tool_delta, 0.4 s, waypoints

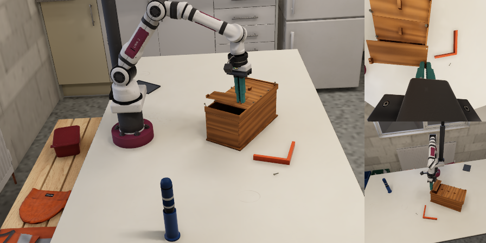R 154 761 1483, 5 100 -3, 81 -6 -58, 5. Camera 975, -4 49 87, 100 8 0

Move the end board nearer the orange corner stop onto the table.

R492500491500500502496
